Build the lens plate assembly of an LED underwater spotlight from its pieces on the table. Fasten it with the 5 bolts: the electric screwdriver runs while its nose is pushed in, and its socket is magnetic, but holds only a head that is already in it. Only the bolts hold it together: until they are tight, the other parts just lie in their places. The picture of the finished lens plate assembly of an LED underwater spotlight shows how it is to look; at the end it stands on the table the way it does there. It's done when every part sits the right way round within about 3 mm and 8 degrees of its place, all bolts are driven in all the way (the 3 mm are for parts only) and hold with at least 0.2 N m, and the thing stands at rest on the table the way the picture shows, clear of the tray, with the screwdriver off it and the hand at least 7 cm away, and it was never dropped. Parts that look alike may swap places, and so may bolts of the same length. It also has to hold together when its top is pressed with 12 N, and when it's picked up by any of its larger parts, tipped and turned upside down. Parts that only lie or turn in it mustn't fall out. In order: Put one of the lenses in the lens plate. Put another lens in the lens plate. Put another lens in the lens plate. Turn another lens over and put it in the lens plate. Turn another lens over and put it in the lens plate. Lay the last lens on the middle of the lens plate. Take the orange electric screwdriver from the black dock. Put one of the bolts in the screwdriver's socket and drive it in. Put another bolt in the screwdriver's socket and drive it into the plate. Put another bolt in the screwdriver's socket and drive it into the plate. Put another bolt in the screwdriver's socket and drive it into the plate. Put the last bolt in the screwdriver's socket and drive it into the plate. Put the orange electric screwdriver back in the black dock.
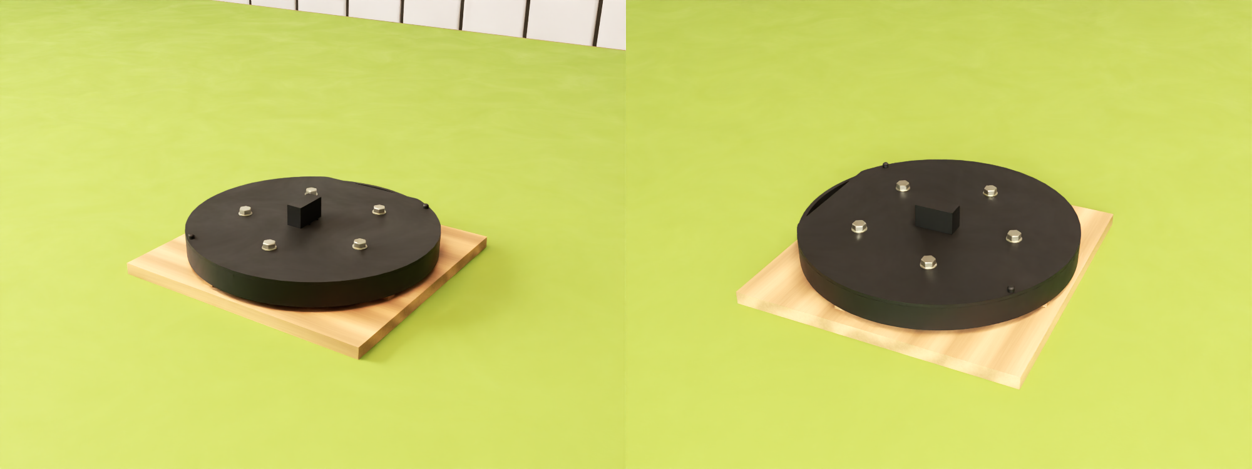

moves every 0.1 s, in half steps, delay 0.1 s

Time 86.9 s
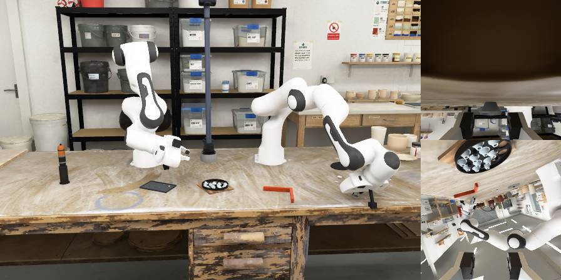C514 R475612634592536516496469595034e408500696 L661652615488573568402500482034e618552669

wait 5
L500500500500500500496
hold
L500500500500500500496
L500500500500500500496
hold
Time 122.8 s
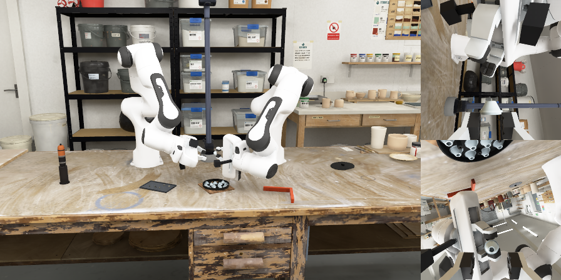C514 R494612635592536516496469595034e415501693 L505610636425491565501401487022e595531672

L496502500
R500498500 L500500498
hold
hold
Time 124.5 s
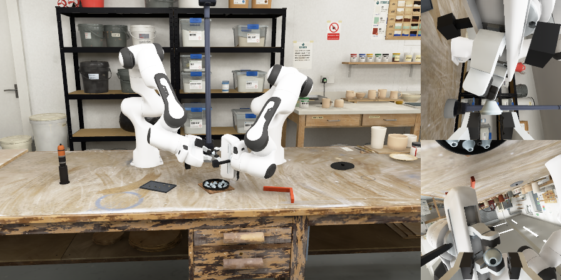C514 R500612634592536516496469595034e417502692 L504610636425491565501401487022e594532672

R510500503
R508502503
hold
R504500502
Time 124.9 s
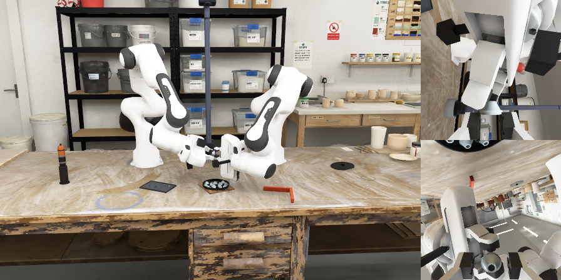C514 R502612635592536516496469595034e418503692 L504610636425491565501401487022e594532672

hold
R502500500
hold
hold
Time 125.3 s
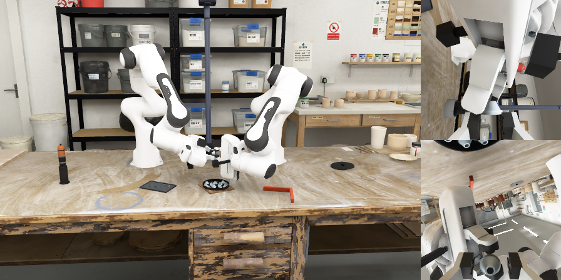C514 R503612635592536516496469595034e418503692 L504610636425491565501401487022e594532672

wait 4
R500500500498500500496
hold
R500500500500500500496
R500500500500500500496
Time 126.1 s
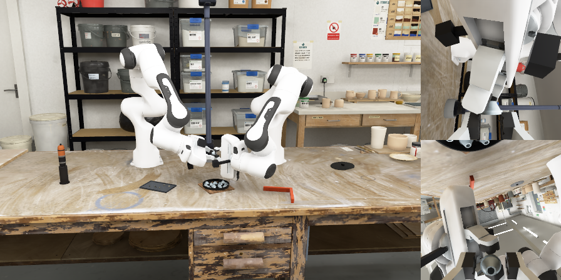C514 R503612635592536515496470595030e418503692 L504610636425491565501401487022e594532672

hold
R500500500500500500496
R500500500500500500496
R500500500500500500496
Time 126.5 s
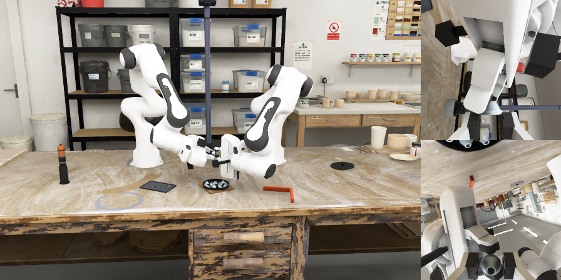C514 R503612635592536516496470595022e418503692 L504610636425491565501401487022e594532672

R500500500500500500496
hold
R500500500500500500496
R500500500500500500505
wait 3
L500500500500500500514
L500500500500500500512
hold
hold
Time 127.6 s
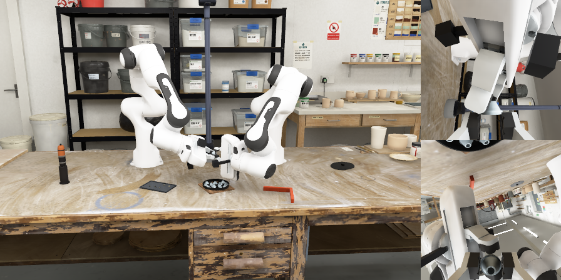C514 R503612635592536515496470595022e418503692 L504610636425491565501401487030e594532672

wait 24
L502500500
L512500503
L528500506
L550500509
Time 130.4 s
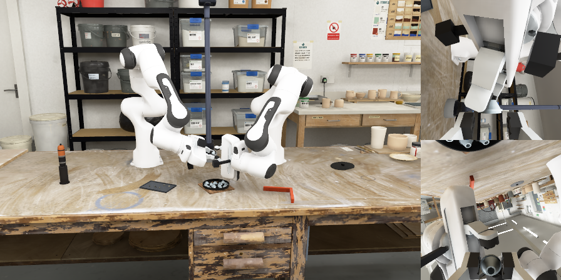C514 R503612635592536516496470595022e418503692 L505610636425491565501401487034e595531672

R498500500 L567500510498500498496
R490500497 L588504506493498491500
R480500495502500504500 L600506500487496483496
R476504496501498514500 L610508497483494477496
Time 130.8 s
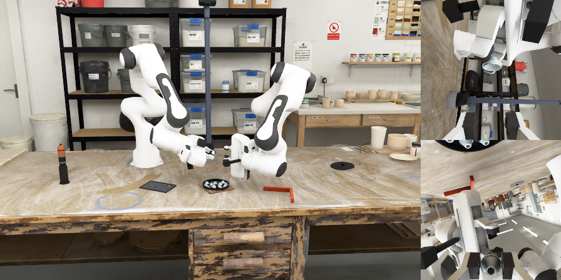C514 R502612635592536516496470595022e418503692 L518610638424494564499401489030e600527676

R482508503502496526500 L612510497480492473500
R493514512501492540500 L611514495480492471496
R501518514501490550500 L608512497480492471500
R507518516498486556500 L610512501480492471500
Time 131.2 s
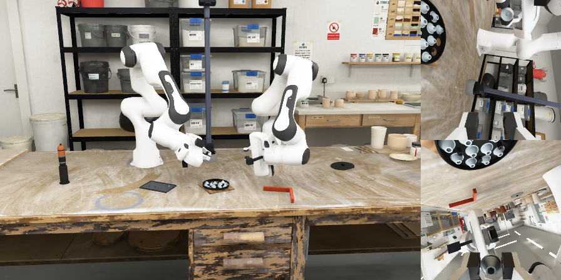C514 R498614635584551519499467595022e419501695 L541612637421516559481402501026e604516685

R507518514498486556500 L614510503480490469500
R505518514497484554500 L614512507480490469500
R503518514495482554500 L612512509482490469503
R505518516493480552500 L610510511482490469500
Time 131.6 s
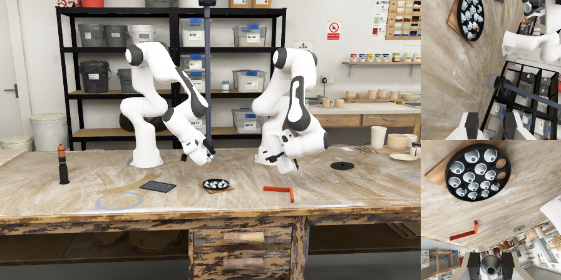C514 R499618638557578526502467595022e424500699 L564615638423540549460409512026e605507695

R507518514491478552500 L609510513484490469500
R505520516489474549500 L607512517484488469500
R505520516489472547500 L607514525486488469495
R505520516487470545500 L606512529486488467500
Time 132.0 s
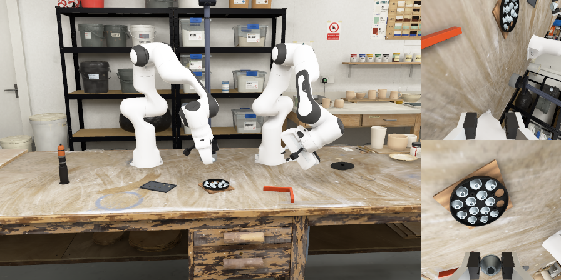C514 R500622641521594527498473596022e429501699 L587617641430561537441421518029e604501705

R505518514483468545500 L606512533486486467500
R505518514481466541500 L602512537488486469500
R507518512481464539500 L602514541490486469500
R507518514480462537500 L601512547490486469500
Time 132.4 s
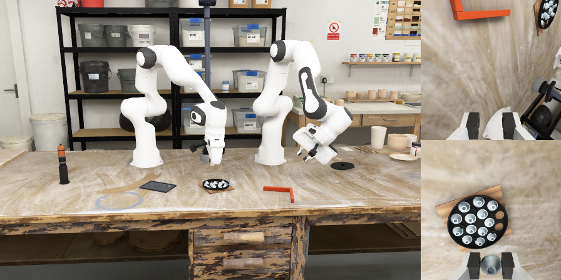C514 R501625644487598518483480597022e436504698 L609620647442578524424438518024e603496715

R507516514478458533500 L601510551490484469500
R507516516478456529500 L599512556492484469500
R509518515478454525500 L596514560494484470500
R511520515477454521500 L594516564496484472500
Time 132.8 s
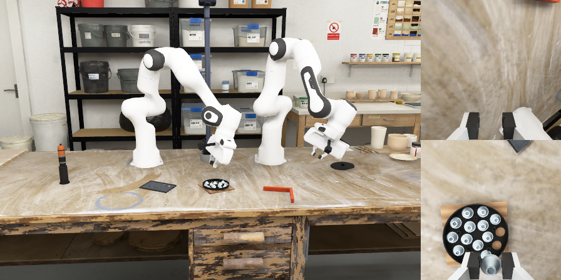C514 R502629647462593496460488591022e443506699 L630622658458590512411456512024e602493723

R513518515477452517500 L592516566496482472500
R513518515479450515500 L588514570498482472500
R513518515479450511500e521500523 L584510570498482474500
R511518515479450509500 L580510571498484476500
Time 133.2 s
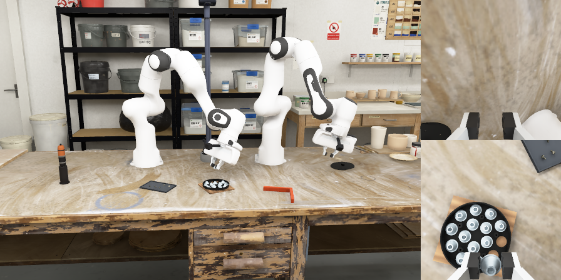C514 R504633650457584468433494574022e448507702 L649625672475597505403475502024e602492729

R511514513482448505500 L579512575500482476500
R509514511486446503500 L577510581502482476500
R509516511488448501500 L573510587502482476500
R509520511490456501500 L568508589501482478500
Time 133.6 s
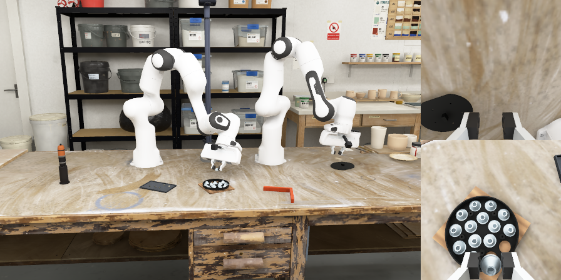C514 R506636652471577443410498544022e450507706 L666627687490600502401491489024e604492733

R507522508492464499500 L564506588501482480500
R504528504496478500500 L561508584503482480500
R500532502498488500500 L553512576503484482500
R500530500 L542514561503488488500
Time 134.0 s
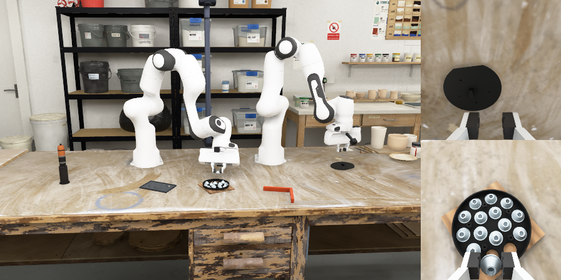C514 R508640654487573433402500520022e451508706 L679628705505600502403505477024e607492736

R500524500 L529516544501492492500
R500512498 L519520523500496494500
L509528511
L504528502502498498500
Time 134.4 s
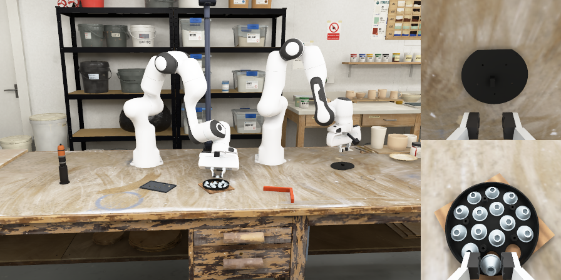C514 R508646654488573432402500518022e454510704 L686632715511599504405511471024e613494735

L500524500
L500514500
hold
hold
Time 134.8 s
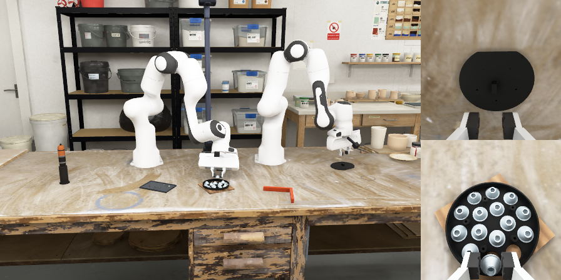C514 R508645654488573432402500518022e454510704 L686637715511599505405512470024e618496732

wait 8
R500502500
R498506500
R498508502
R498510500
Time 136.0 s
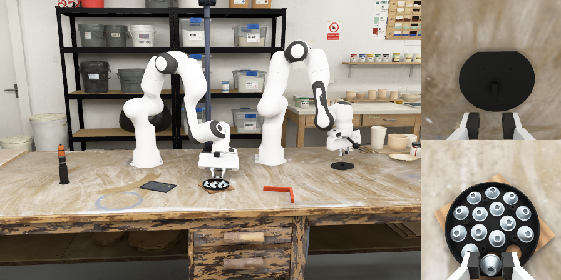C514 R508646654488573432402500518022e454511704 L686637715511599505405512470024e618496732

R498510500
R498510500
R500508500
R500506500
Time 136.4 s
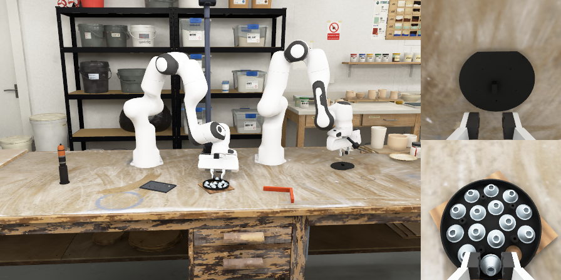C514 R507648654488573432402500518022e455512703 L686637715511599505405512470024e618496732

R500506500
R500506500
R500504502
R500502502
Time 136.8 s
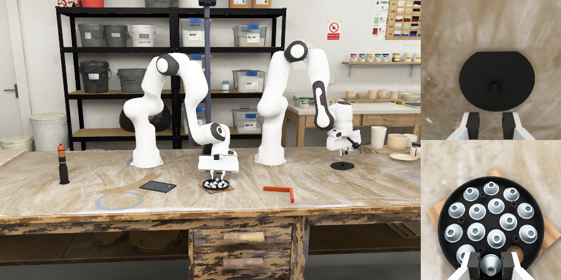C514 R507649654488573432402500518022e456513703 L686637715511599505405512470024e618496732

R500502502
hold
hold
R500502502
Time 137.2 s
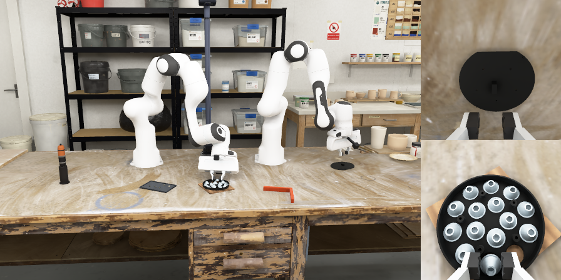C514 R507650654488573432402500518022e456513703 L686637715511599505405512470024e618496732

hold
R500500504
hold
hold
hold
